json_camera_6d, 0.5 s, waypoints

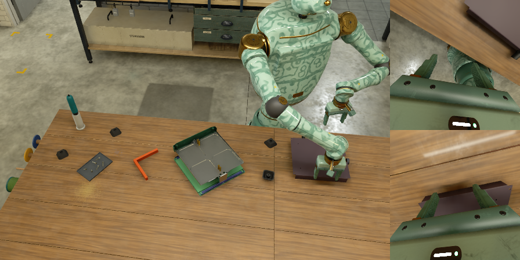R 582 207 1595, 6 68 73, -99 -6 13, 80. L 701 -43 1814, 3 69 73, -99 14 -8, 80. Base. Camera 1385, -3 -68 -73
{"right": {"position": [0.582, 0.207, 1.595], "rotation": [-0.129, 0.729, -0.672, -0.990, -0.056, 0.130], "gripper": 0.080}, "left": {"position": [0.701, -0.043, 1.814], "rotation": [0.158, 0.713, -0.683, -0.987, 0.139, -0.084], "gripper": 0.080}, "base": [0.000, 0.000, 0.000]}

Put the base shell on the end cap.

{"right": {"position": [0.583, 0.207, 1.596], "rotation": [-0.129, 0.738, -0.663, -0.990, -0.054, 0.132], "gripper": 0.080}, "left": {"position": [0.621, -0.003, 1.767], "rotation": [-0.100, 0.723, -0.683, -0.994, -0.045, 0.097], "gripper": 0.080}, "base": [0.000, 0.000, 0.000]}
